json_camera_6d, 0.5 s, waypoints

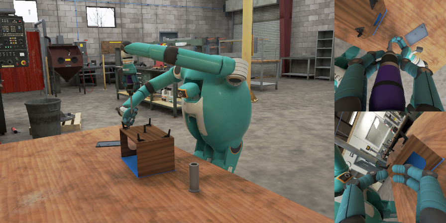R -193 39 1716, 37 17 -91, -51 86 -4, 7, tips 0 -13 129, 12 12 131, -12 12 130. L -204 -119 1688, 6 97 22, -84 -7 54, 21, tips 0 19 144, 12 -20 146, -12 -17 146. Base. Camera 1319, -3 -98 -20
{"right": {"position": [-0.193, 0.039, 1.716], "rotation": [-0.775, -0.483, -0.407, -0.511, 0.858, -0.045], "gripper": 0.007, "thumb": [0.000, -0.013, 0.129], "index": [0.012, 0.012, 0.131], "middle": [-0.012, 0.012, 0.130]}, "left": {"position": [-0.204, -0.119, 1.688], "rotation": [-0.546, 0.220, -0.809, -0.836, -0.072, 0.545], "gripper": 0.021, "thumb": [0.000, 0.019, 0.144], "index": [0.012, -0.020, 0.146], "middle": [-0.012, -0.017, 0.146]}, "base": [0.000, 0.000, 0.000]}

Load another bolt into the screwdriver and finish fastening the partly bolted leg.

{"right": {"position": [-0.202, 0.036, 1.735], "rotation": [-0.792, -0.445, -0.418, -0.484, 0.875, -0.014], "gripper": 0.008, "thumb": [0.000, -0.012, 0.129], "index": [0.012, 0.012, 0.131], "middle": [-0.012, 0.011, 0.130]}, "left": {"position": [-0.190, -0.128, 1.671], "rotation": [-0.345, 0.234, -0.909, -0.937, -0.028, 0.349], "gripper": 0.006, "thumb": [0.000, -0.010, 0.129], "index": [0.012, 0.006, 0.134], "middle": [-0.012, 0.002, 0.137]}, "base": [0.000, 0.000, 0.000]}
